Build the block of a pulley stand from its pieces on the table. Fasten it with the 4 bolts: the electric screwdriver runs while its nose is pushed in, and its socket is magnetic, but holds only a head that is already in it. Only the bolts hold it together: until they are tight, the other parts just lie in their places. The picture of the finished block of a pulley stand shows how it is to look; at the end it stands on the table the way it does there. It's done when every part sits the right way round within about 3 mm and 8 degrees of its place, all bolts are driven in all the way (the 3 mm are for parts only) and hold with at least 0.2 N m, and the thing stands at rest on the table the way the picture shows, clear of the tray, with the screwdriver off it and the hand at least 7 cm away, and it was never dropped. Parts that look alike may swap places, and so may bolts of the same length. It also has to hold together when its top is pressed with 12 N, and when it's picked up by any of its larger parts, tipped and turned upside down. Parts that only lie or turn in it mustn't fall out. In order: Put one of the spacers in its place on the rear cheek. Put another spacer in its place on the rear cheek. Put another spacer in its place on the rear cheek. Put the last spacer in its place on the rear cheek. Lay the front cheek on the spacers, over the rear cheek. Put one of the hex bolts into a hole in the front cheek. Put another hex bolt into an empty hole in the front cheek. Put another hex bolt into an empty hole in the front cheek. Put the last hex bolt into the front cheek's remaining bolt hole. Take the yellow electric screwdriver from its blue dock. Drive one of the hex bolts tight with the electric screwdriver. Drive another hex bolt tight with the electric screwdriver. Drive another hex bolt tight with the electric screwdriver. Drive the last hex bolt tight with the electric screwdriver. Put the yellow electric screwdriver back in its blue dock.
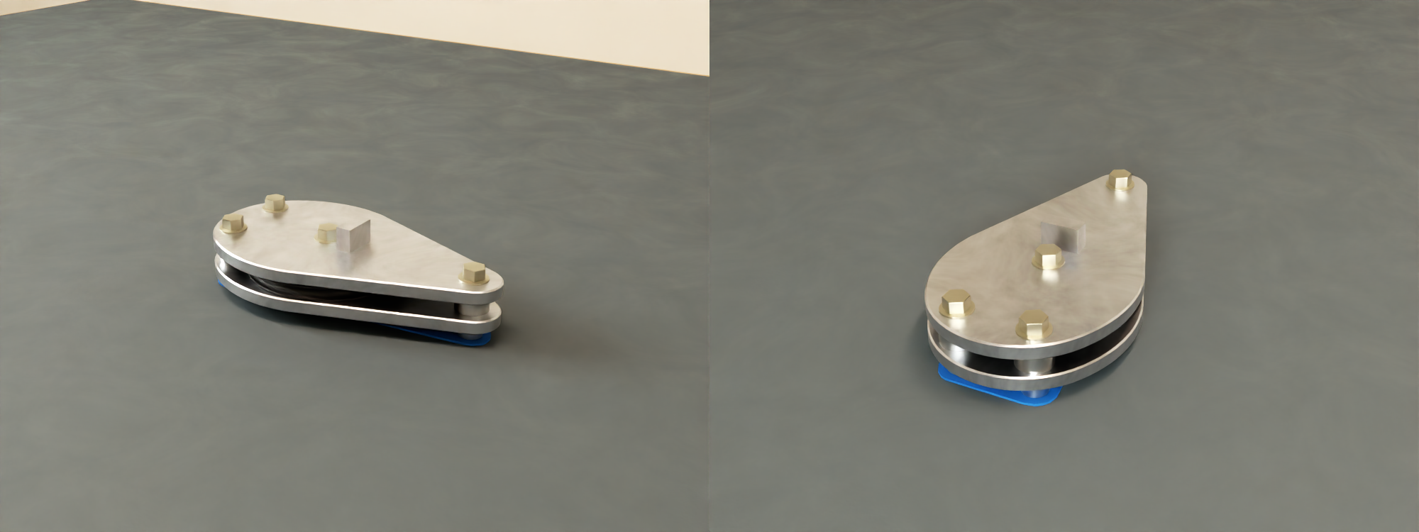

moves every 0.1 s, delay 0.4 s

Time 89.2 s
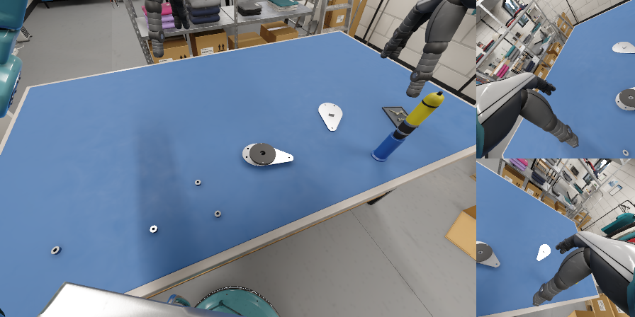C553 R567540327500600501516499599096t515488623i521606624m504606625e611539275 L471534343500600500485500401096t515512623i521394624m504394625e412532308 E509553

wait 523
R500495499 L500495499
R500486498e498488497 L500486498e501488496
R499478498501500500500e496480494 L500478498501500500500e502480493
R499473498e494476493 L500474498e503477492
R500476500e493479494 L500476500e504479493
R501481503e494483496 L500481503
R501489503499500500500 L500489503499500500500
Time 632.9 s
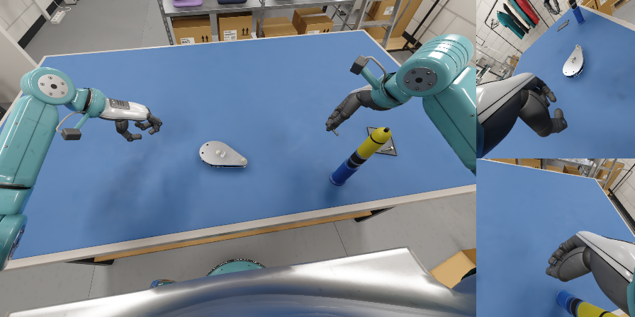C557 R561592337455588486542535584005t516537624i521557625m504558625e617572274 L436606340500600500412500453009t517470607i518436608m507456574e397580267 E492558

R452500483507488516500
R453504483508488516500
R453508485508487516500
R454509489508487517500
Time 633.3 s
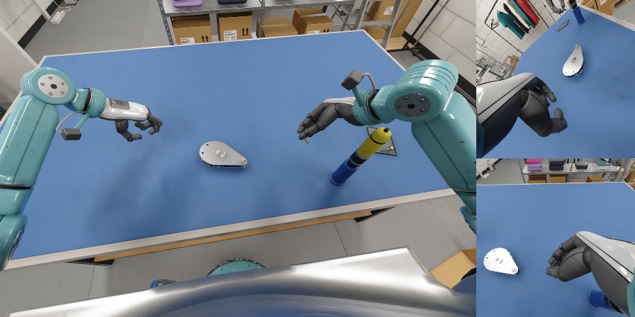C557 R540590328438577485519534592005t516537624i521557625m504558625e614580270 L436606340500600500412500453009t517470607i518436608m507456574e397580267 E492558

R453512495508487516500
R451515499508486515500
R450517506507485514500
R451519512507485514500
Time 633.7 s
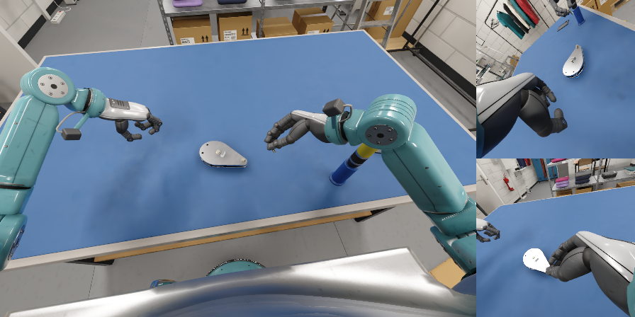C557 R519591322425563480495524597005t516537624i521557625m504558625e606589265 L436606340500600500412500453009t517470607i518436608m507456574e397580267 E492558

R453521520505486512500
R455523526502488510500
R458523528501489508500
R462523527501489507500
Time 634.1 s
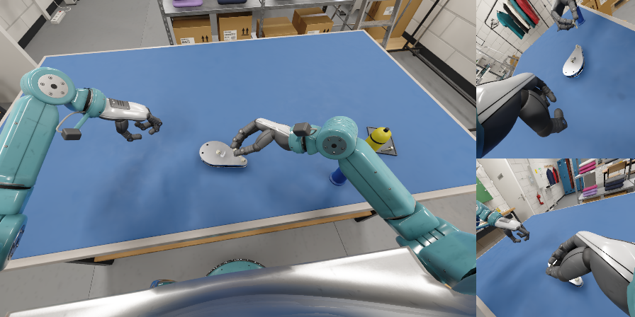C557 R499597322418549470471511595005t516537624i521557625m504558625e595597264 L436606340500600500412500453009t517470607i518436608m507456574e397580267 E492558

R471519522501492505500
R481517515500495503500
R491515508500498502500
R496512504
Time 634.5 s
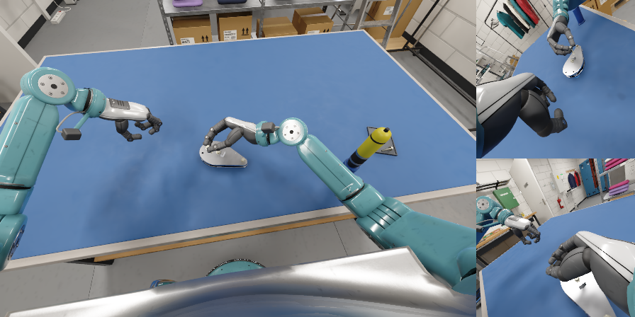C557 R480606332419538456453502588005t516537624i521557625m504558625e579599275 L436606340500600500412500453009t517470607i518436608m507456574e397580267 E492558

R499508501
R500504500
R501501500500500499500
hold
